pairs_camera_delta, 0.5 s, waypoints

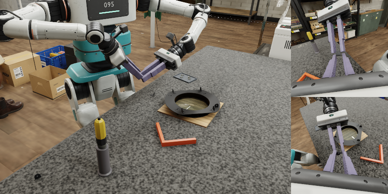R -31 -97 1066, 55 48 68, 29 66 -70, 26. L -13 -84 1089, -77 58 -25, -55 -42 72, 23. Base. Camera 1400, 0 -87 -49

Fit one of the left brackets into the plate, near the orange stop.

R: position x=+2 y=+2 z=+2 grip=-3 | L: grip=-2
